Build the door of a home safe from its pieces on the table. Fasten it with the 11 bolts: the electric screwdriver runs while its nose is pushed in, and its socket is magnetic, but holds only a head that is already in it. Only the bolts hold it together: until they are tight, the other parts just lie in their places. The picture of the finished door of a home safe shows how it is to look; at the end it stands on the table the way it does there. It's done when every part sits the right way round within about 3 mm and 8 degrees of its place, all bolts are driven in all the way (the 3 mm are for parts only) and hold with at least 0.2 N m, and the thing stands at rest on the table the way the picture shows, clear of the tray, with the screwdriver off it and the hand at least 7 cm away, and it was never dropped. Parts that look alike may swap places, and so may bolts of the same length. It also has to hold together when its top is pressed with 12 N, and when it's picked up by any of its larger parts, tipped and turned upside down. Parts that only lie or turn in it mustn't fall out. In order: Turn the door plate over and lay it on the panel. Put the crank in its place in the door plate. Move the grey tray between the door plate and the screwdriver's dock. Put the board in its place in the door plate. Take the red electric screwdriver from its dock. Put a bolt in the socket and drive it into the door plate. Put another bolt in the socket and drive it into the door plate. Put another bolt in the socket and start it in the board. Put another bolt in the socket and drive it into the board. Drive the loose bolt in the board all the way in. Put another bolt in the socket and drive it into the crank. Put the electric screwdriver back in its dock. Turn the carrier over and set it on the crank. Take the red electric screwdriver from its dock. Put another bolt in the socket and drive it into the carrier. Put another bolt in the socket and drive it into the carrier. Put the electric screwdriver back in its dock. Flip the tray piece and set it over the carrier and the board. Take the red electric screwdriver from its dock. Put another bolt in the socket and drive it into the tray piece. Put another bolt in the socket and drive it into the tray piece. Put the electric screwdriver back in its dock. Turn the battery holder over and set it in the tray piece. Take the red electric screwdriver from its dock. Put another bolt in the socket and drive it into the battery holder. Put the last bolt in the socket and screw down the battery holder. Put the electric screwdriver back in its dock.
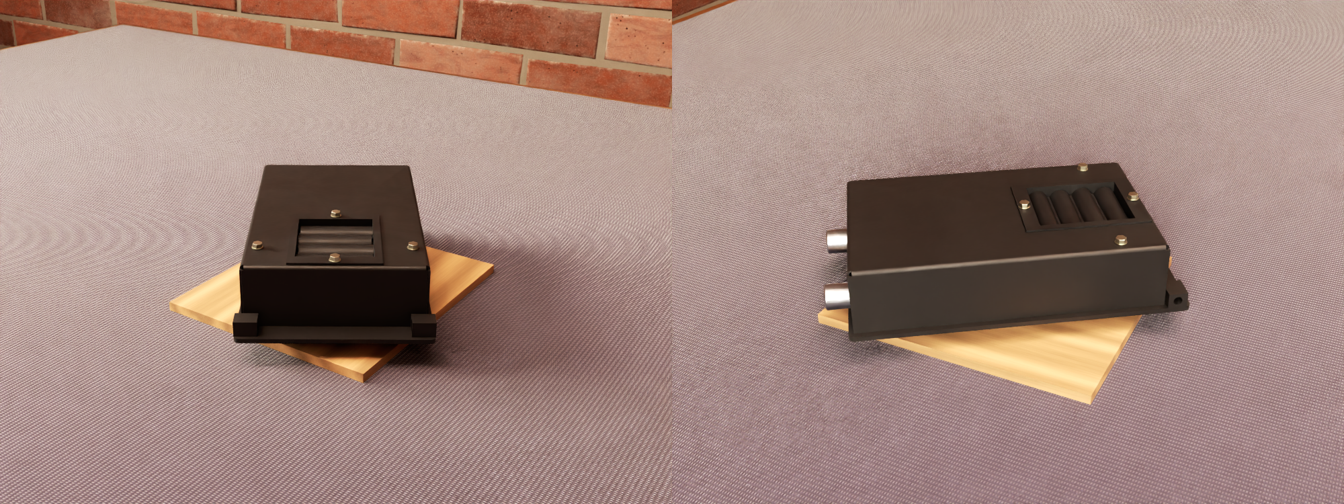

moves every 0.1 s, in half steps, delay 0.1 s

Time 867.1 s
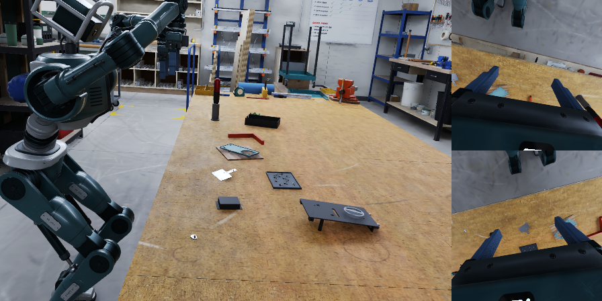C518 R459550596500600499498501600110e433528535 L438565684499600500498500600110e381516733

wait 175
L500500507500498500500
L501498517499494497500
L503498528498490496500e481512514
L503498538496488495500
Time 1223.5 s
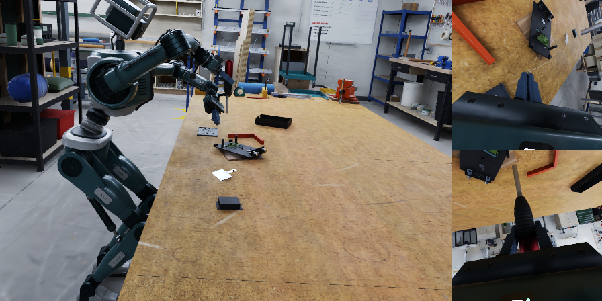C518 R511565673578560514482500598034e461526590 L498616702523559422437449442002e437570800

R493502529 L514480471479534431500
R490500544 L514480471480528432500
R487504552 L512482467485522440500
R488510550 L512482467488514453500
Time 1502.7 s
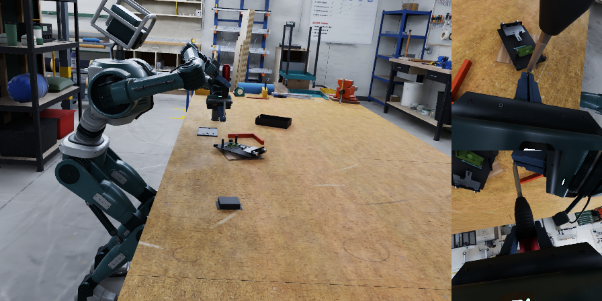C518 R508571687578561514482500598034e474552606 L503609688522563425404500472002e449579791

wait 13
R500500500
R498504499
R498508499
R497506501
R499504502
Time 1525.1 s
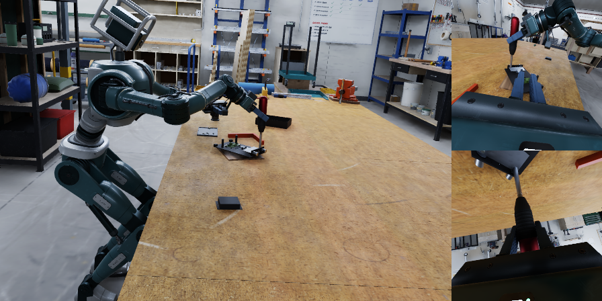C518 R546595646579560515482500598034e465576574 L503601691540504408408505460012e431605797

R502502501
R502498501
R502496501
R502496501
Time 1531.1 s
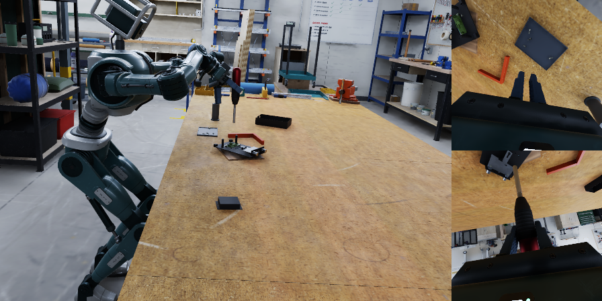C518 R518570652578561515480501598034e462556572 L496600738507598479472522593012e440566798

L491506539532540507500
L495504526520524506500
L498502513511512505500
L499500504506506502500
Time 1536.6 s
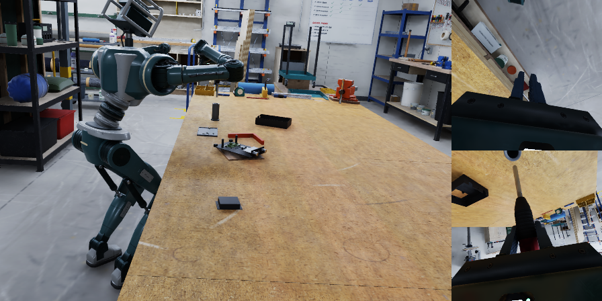C518 R496571799545561565417501556034e512557702 L414601850500600500428500569012e341565849

R500556500
R500564500
R503562499
R500564500
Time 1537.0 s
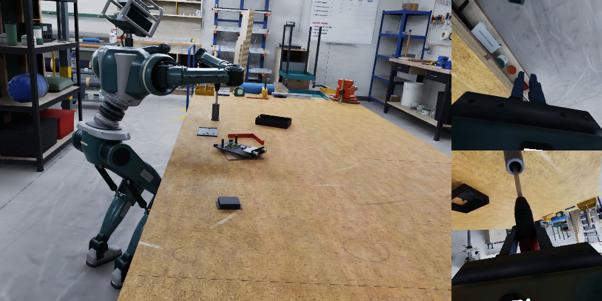C518 R496582799545561565417501556034e513562701 L414602850500600500428500569012e341565849

R498564499
R498550499
R498530499
R498512499
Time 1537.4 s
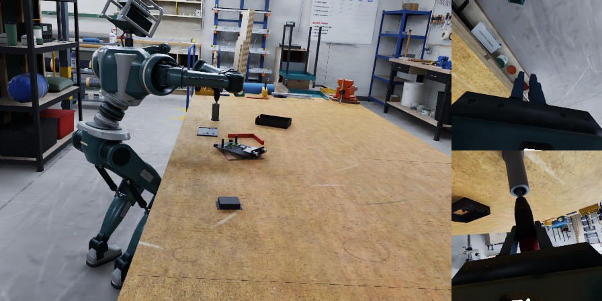C518 R496596799545561566417501556034e513569700 L414602850500600500428500569012e341565849

hold
hold
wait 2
R500498500500502500500
R500502500
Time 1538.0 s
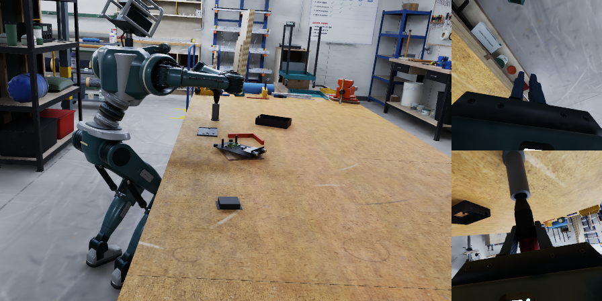C518 R496597799545561565417501556034e513569700 L414602850500600500428500569012e341565849

R500506500
R498508499
R498506499
R498506499
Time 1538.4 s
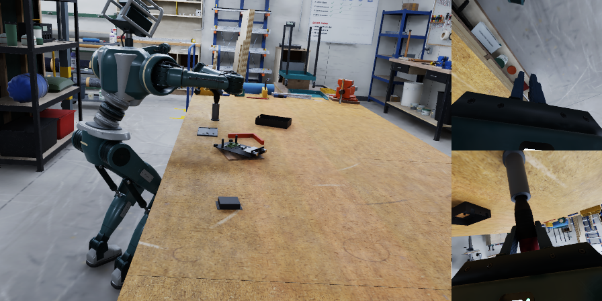C518 R496598799546561565418501557034e513570701 L414602850500600500428500569012e341565849

R500506500
R500506500
R498508499
R498510499
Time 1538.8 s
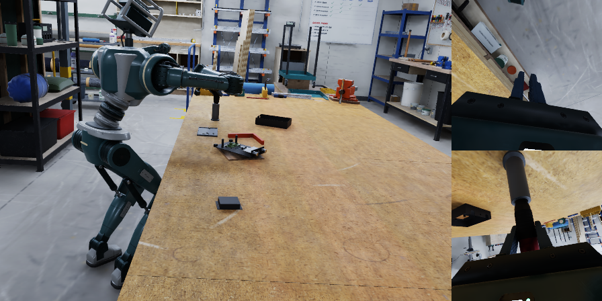C518 R495600799545561565418501557034e513571700 L414601850500600500428500569012e341565849

R500508500
hold
R500500500
hold
hold
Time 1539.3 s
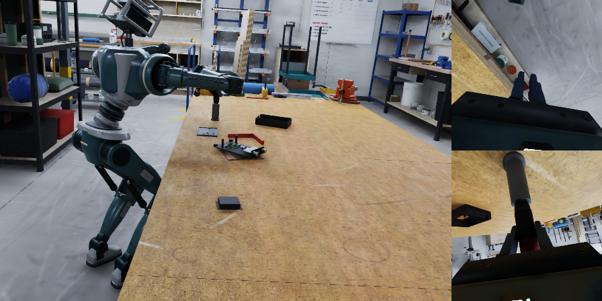C518 R495601799546561565418501557034e513571700 L414602850500600500428500569012e341565849

hold
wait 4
R502500501500500500531
hold
hold
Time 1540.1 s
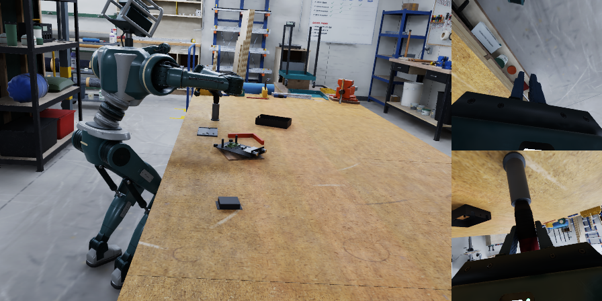C518 R495601799546561565418501557040e513571701 L414601850500600500428500569012e341565849

hold
hold
hold
hold
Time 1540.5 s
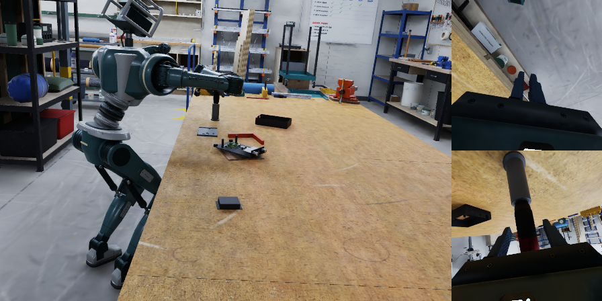C518 R496601799545561565418501557065e513571701 L414601850500600500428500569012e341565849

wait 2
R499498497
R496494495
R491482489
R488470482
R485456476
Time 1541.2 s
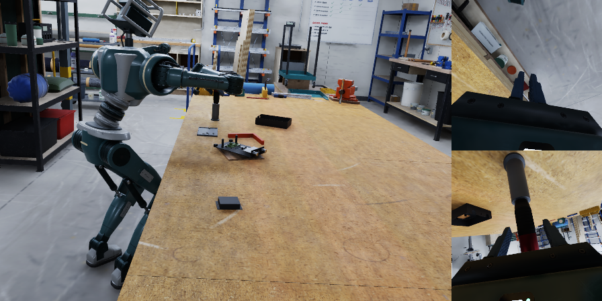C518 R494598797545561565418501557065e513570700 L414602850500600500428500569012e341565849

R483450472
R481450471
R483460475
R488472482
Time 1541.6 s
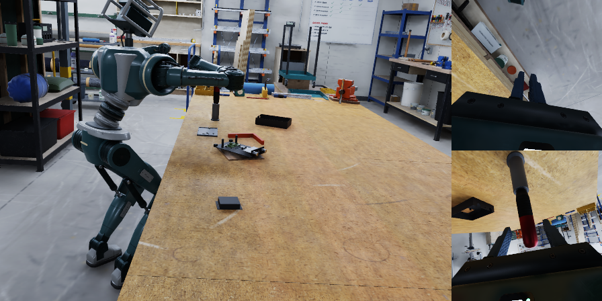C518 R490587791545561565418501557065e513564697 L414601850500600500428500569012e341565849

R492480490
R496490495
hold
hold
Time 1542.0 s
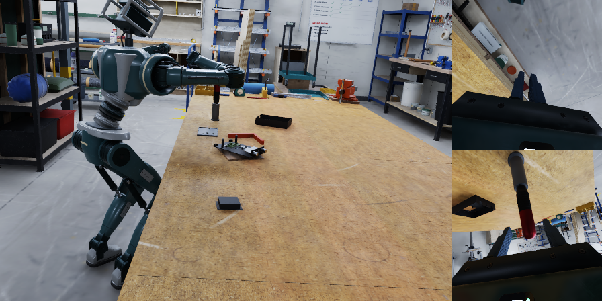C518 R489584789545561565418501557065e513563697 L414601850500600500428500569012e341565849

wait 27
R500494500
R500484500
R502464501
R503442499501500503500
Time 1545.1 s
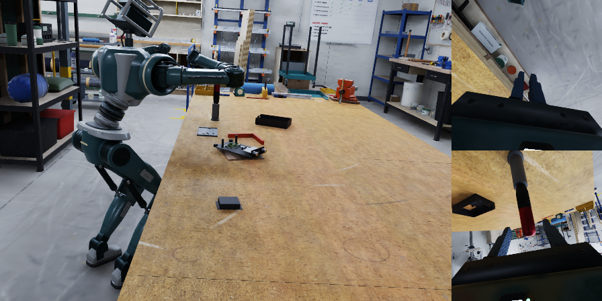C518 R489582789545561565418501557065e513562697 L414601850500600500428500569012e341565849

R507432493499502504460
R520436484499508509460
R538450472499514519463
R557472458499520531500
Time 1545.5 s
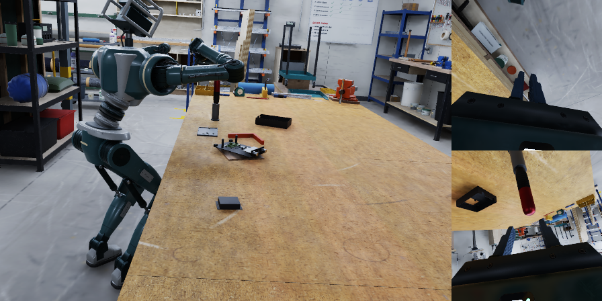C518 R492568787544564563420496560046e513556696 L414602850500600500428500569012e341565849

R571488447498526535500
R583496440496532538500
R587502438495534540500
R586508435493536539500
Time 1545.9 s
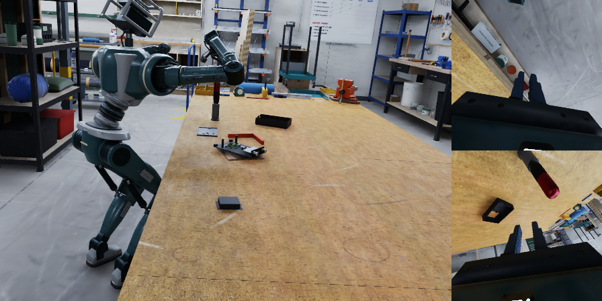C518 R508565775537576553438478575023e512556684 L414601850500600500428500569012e341565849

R584508436493538536500
R581504439492536533500
R583502440492538531500
R584502438490540529500
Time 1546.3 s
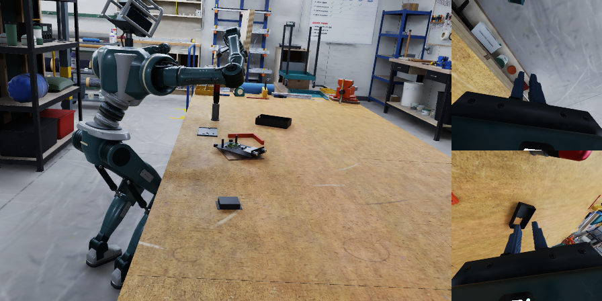C518 R526566761527588540469469590023e511558675 L414601850500600500428500569012e341565849

R586502435490542529500e498488499
R586502432488542528500
R589502432485544526500
R590504433483546525500e503474528
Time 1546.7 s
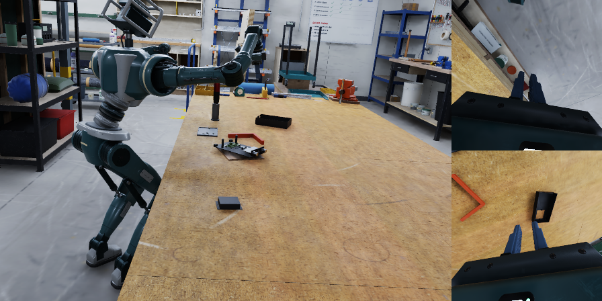C518 R545567746517595525505474596023e511556675 L414601850500600500428500569012e341565849

R588504436483546522500
R583504440482544519500e502460544
R575510449483540515500
R570520453483536511500
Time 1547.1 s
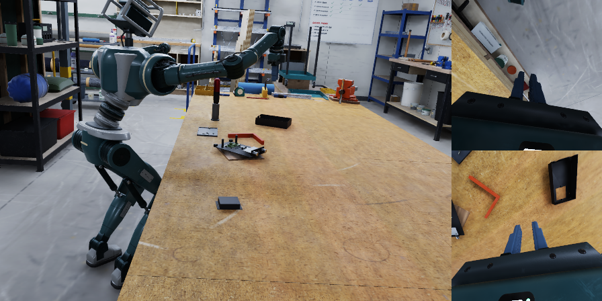C518 R564568733505599510540489591023e511550683 L414601850500600500428500569012e341564849

R555540460484530509500
R537562474489520505500
R522584486493510503500
R511600495
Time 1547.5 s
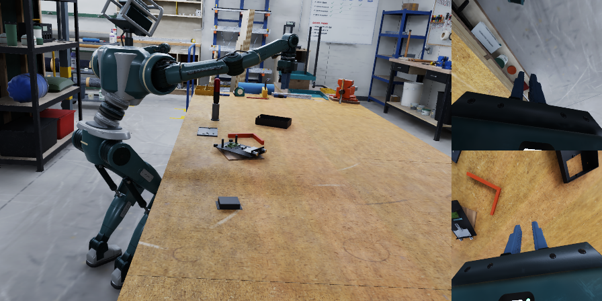C518 R574581725498600500558501581023e512550692 L414602850500600500428500569012e341564849

R502604501
R499600502
R499594502
R500588500
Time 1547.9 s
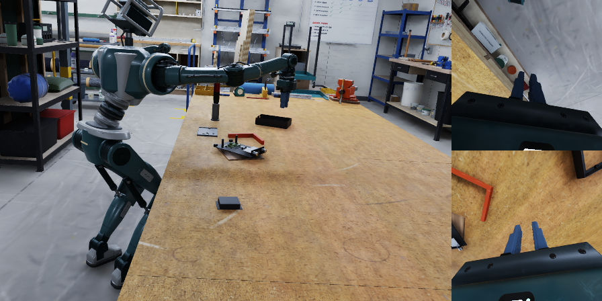C518 R574601725499600499558501581023e513559686 L414601850500600500428500569012e341564849

R501572498
R500550500
R499528502
R500510500
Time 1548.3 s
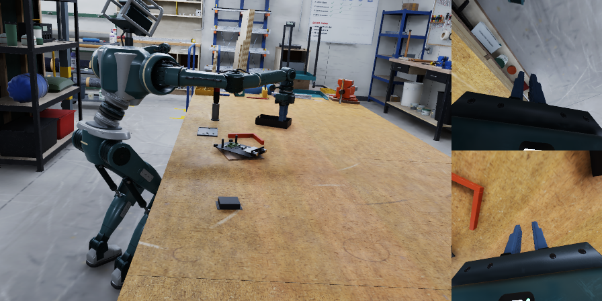C518 R574614725499600499558501581023e513566684 L414601850500600500428500569012e341564849

hold
R500500500
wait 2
B500500502
B501501513
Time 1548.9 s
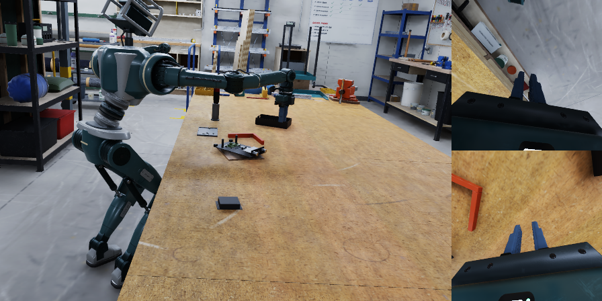C518 R574615725499600500558501581023e513566683 L414601850500600500428500569012e341564849

B502502529
B502502541
B502502542
B502501531
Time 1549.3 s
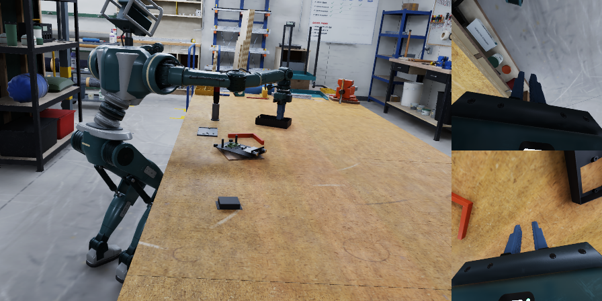C518 R573615744499600499550501587023e515566694 L402602853500600500422500562012e331564846

B501501516
B501501514
B502501527
B503501540
